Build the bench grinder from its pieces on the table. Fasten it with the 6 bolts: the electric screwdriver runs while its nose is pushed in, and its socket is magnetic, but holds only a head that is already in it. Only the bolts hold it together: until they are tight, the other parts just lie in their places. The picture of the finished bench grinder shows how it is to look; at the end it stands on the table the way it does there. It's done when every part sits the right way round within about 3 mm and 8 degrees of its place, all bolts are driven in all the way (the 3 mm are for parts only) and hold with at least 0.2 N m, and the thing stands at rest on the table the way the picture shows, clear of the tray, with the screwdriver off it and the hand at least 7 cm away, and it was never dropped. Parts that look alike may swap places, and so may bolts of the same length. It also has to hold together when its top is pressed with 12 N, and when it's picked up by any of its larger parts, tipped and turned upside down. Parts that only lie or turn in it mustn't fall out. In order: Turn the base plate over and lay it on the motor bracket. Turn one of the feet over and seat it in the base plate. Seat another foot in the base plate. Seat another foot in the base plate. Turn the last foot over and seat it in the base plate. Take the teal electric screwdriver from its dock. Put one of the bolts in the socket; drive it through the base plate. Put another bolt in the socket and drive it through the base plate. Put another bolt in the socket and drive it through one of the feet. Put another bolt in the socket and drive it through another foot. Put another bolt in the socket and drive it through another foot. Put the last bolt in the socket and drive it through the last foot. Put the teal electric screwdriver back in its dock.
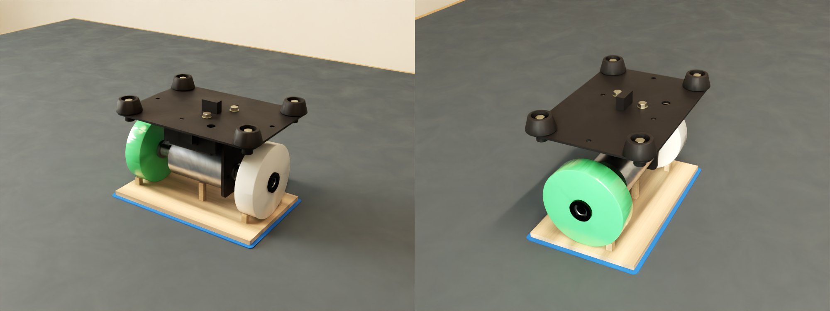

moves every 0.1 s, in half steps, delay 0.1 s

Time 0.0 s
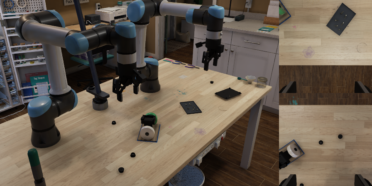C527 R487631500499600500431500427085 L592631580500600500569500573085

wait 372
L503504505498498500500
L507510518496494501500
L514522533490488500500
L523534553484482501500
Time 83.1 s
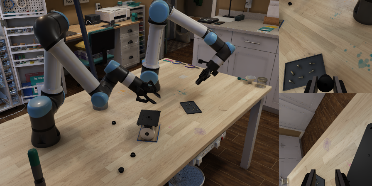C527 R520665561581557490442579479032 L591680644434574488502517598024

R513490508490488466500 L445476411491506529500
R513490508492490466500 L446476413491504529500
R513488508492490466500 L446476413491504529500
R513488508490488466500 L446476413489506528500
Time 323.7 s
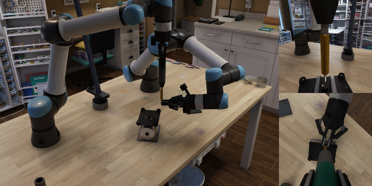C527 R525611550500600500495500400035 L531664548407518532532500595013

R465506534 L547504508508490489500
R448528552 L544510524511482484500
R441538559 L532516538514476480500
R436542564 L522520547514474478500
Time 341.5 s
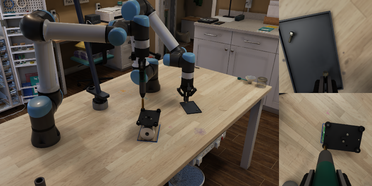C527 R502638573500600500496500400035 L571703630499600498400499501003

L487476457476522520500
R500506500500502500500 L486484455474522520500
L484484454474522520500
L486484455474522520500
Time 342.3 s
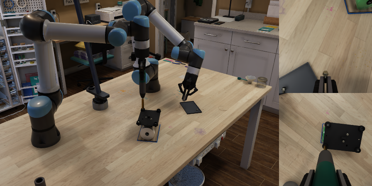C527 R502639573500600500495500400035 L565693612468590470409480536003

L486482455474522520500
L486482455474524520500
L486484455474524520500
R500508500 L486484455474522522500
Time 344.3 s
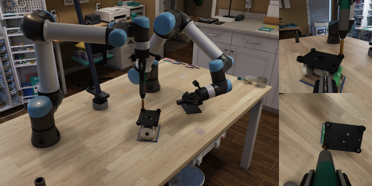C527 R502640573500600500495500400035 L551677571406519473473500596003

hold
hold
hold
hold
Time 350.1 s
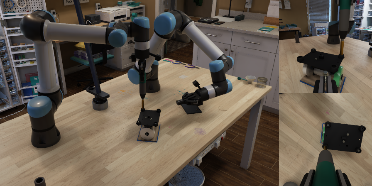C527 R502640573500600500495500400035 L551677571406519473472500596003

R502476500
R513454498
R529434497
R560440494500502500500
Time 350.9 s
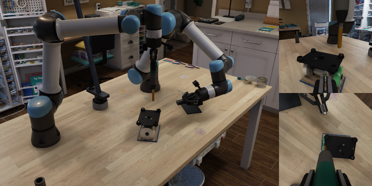C527 R519625572500600500492500400035 L551677571406519473473500596003

R599468493500504498500
R593468492500504498500
R583474492502504500500
R556490496
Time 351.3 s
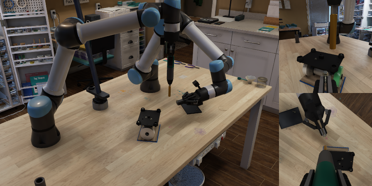C527 R540618570500600499488499401035 L551677571406519473472500596003

R529508497500502500500
R512508500
hold
hold
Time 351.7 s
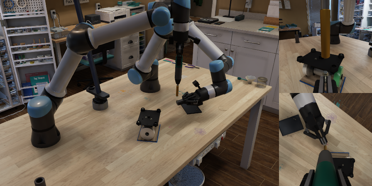C527 R548618570499600500487500401035 L551677571406519473472500596003

hold
hold
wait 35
R500500500
R500508500
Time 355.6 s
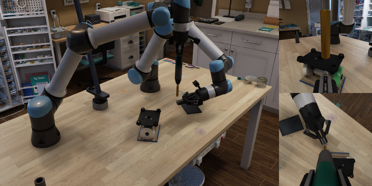C527 R548618570500600500487500401035 L551677571406519473472500596003

R502516500
R502518500
R500516500
R500512500
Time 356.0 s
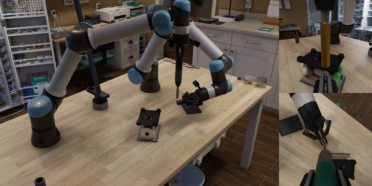C527 R549622570500600500487500401035 L551677571406519473472500596003

R500510498 L500498500
R500506500
R500502500
R500502500
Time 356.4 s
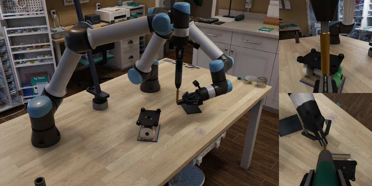C527 R549624570500600500487500401035 L551676571406519473472500596003

R500502500500504498500
R500500500500510498500
R502500500500516500500
R500500500500520500500
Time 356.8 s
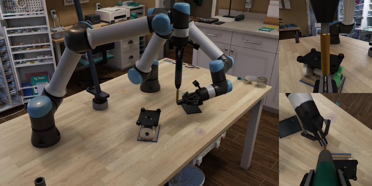C527 R549624570500600500482500402035 L551677571406520473472500596003

R500500500500520498500
R500498500500520498500
R502498500500514500500
R500498500500498498500
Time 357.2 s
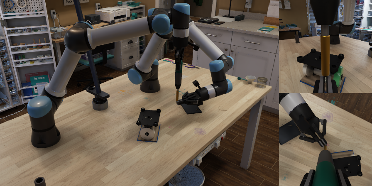C527 R549625570500600500467500405035 L551676571406519473472500596003

R500498500500486498500
R500498500500480498500
R502498500500482498500
hold
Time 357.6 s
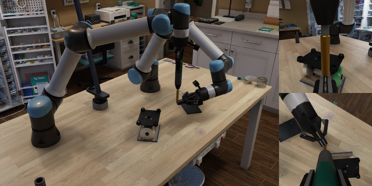C527 R548625570500600500477500403035 L551677571406519473472500596003

hold
R500498500
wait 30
L498500500500500500514
L498500500500500500507
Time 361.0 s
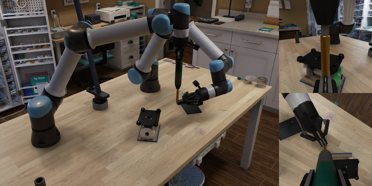C527 R548625570500600500479500402035 L551677571406519473472500596003

L500500500
hold
R500494500 L504500501
R498484498 L515498505
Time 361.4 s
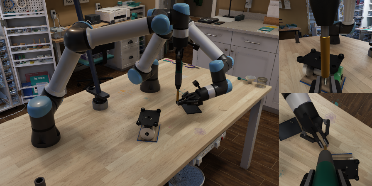C527 R549625570501600500479500402035 L551677571406519473472500596013

R492476490 L530496511502500498500
R473482471 L543500520508496491500
R456492452 L548504527513492484500
R442502437500498502500 L539512529518488479500
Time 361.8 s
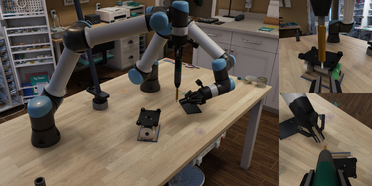C527 R546622567501600500479500402035 L557676573407522472471498596013

R437506432 L523520529521488475500
R434506427 L519520528521486471500
R435504430 L517520527521486471500
R433506429 L519520530523486472500
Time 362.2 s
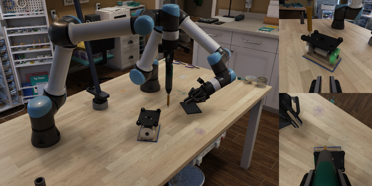C527 R533624552500600501480501402035 L564680579415542469462491592013

R437510434 L519520530524486470500
R450522449 L519518530524486470500
R466534463 L519520530524486470500
R483534481 L519520530523488472500
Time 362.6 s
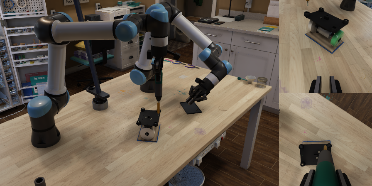C527 R520627538500600501480501402035 L568684586429563469450484585013

R495526493 L519520532523488472500
L519520532521486471500
R500502500 L521520530522486469500
L519520530523486472500
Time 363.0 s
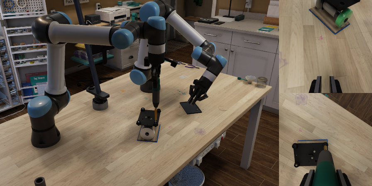C527 R518633536500600500480500402035 L573688593446580475438482577013

L521520530524486470500
L521520532524486470500
L521520532523486472500
L521518532523486472500
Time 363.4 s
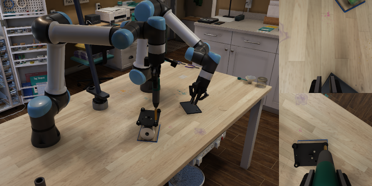C527 R518633536500600500480500402035 L577693599465593485427484566013

L519518530523488472500
L519520530523488472500
L521520532523486472500
L521518532523486472500
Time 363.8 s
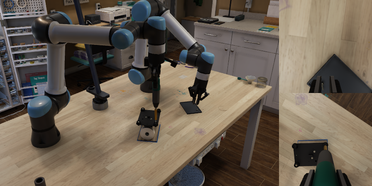C527 R518633536500600500480500402035 L582697606485599498418489556013

L519520530523488472500
L516526527521488473500
L514530525518490477500
L508532514
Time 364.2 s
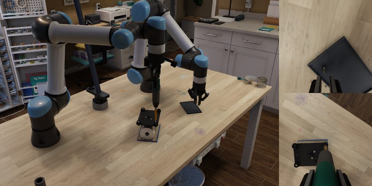C527 R518633536500600500480500402035 L586701613504599514411497546013

L501530504505498495500
L498520502
hold
hold
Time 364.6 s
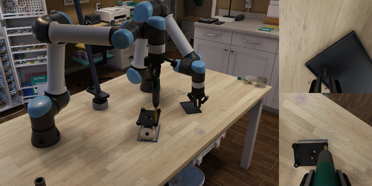C527 R518633536500600500480500402035 L587707615509598519410500544013

hold
hold
hold
hold
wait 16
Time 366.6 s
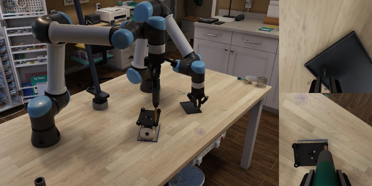C527 R518633536500600500480500402035 L587707615509598519410500544013

hold
hold
hold
hold
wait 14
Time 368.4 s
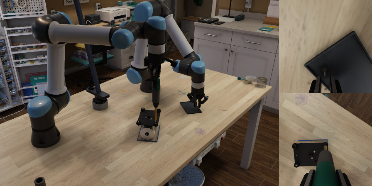C527 R518633536500600500480500402035 L587707615509598519410500544013

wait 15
R500500500 L500502500
R500504500 L500506500
R500506500 L500510500
R500504500 L500512500
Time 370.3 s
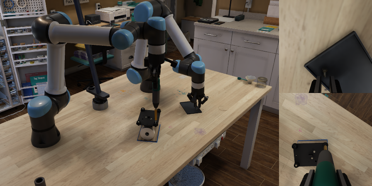C527 R518634536500600500480500402035 L587708615509598519410500544013

R500504500 L500510500
L498506502
R500500500 L496502501
R500500500 L495502503
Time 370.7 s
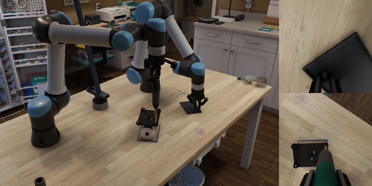C527 R518635536500600500480500402035 L587710615509598519410500544013

L495502503
L495502503
R500498500 L493500503
L493500503
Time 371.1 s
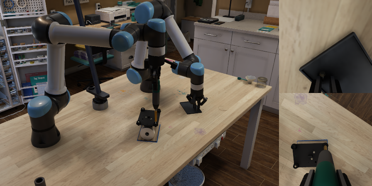C527 R518636536500600500480500402035 L586710615509598519410500544013

L496500501
hold
hold
hold
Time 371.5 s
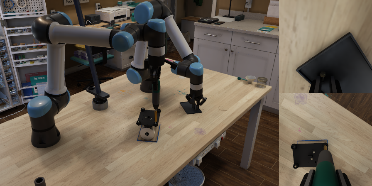C527 R518636536500600500480500402035 L585710616509598519410500544013

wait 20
L500500500500500500487
R500500500
R500502500
R500504500
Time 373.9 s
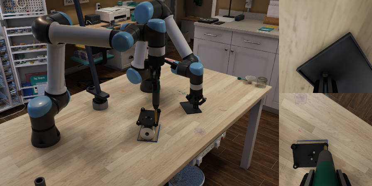C527 R518636536500600500480500402035 L585710616509598519410500544003

R500504500
R500504500
R500502500
R500500500
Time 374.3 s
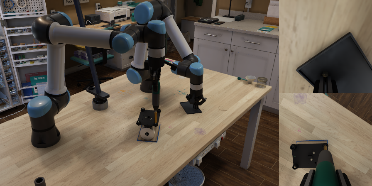C527 R518637536500600500480500402035 L585710616509598519410500544003

R500500500
hold
hold
hold
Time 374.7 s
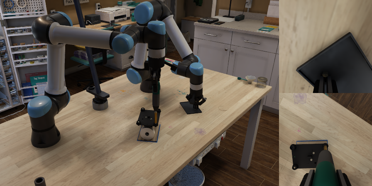C527 R518638536500600500480500402035 L585710616509598519410500544003

hold
hold
hold
hold
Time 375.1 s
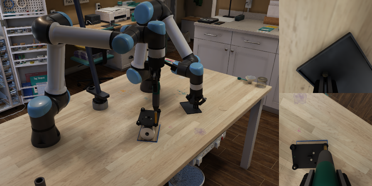C527 R518638536500600500480500402035 L585710616509598519410500544003

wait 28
L500496500
R500502500 L500484500
R500504500 L498468498
R500508500 L494448491495504507500
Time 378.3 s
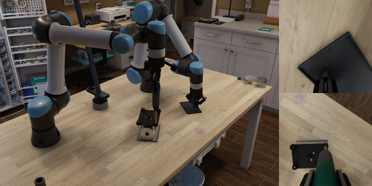C527 R518638536500600500480500402035 L585708616509598519410500544003

R500510500 L489442484491510515500
L482456474486514520500
R500508500 L477476470483516525500
L475482467483518527500
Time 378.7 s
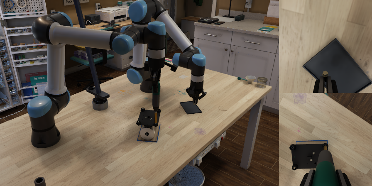C527 R518638536500600500480500402035 L582698611500599511414495551003

L476484465483518527500
L476484465481518527500
R500508500 L476486465481518529500
L476486465481518529500
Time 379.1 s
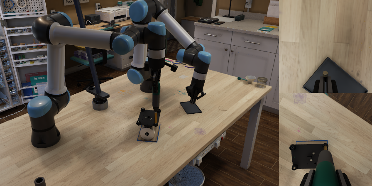C527 R518639536500600500480500402035 L576694603479598498425486565003

L475484467483516529500
L475482467483518529500
R500508500 L475484467481518527500
L475486467481518527500
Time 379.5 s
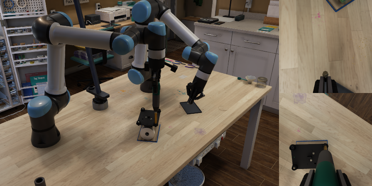C527 R518639536500600500480500402035 L571691597461592490437481575003

L476484465481518527500
R500508500 L476484465483518529500
L477482468483518529500
L475484467483518529500
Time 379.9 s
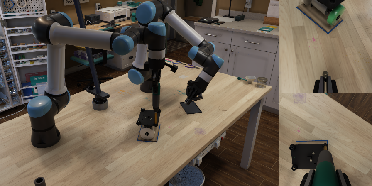C527 R518639536500600500480500402035 L566687589443581485451481585003

L475484467481518529500
R500508500 L475484467481518529500
L476482465483518529500
L475482467483518527500
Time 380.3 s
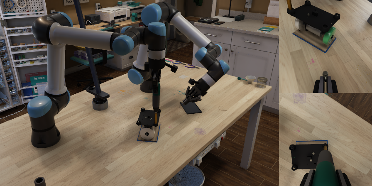C527 R518639536500600500480500402035 L560683582426566484467485593003

R498508500 L475484467483518527500
L475484467483516529500
R500508500 L475484467483518529500
L479484470483516527500
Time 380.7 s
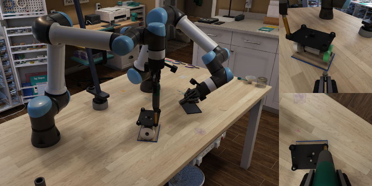C527 R518640536500600500480500402035 L555679575413548487481492598003

L482488474486514524500
L487492481489512518500
R500508500 L492496488492508513500
hold
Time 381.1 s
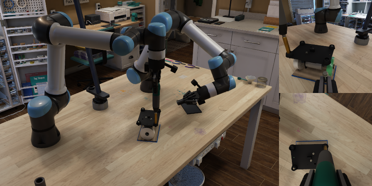C527 R518640536500600500480500402035 L552676570406534492492501600003

hold
hold
hold
hold
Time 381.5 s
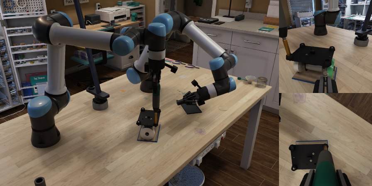C527 R518640536500600500480500402035 L551676570406532492492501600003

hold
hold
hold
hold
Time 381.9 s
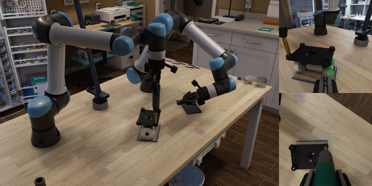C527 R518640536500600500481500402035 L551676570406533492492501600003

hold
hold
hold
hold
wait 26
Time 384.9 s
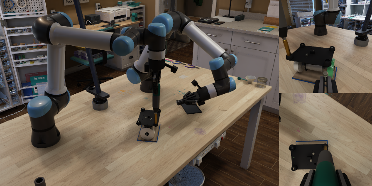C527 R518640536500600500480500402035 L551676570406533492492501600003

hold
hold
hold
hold
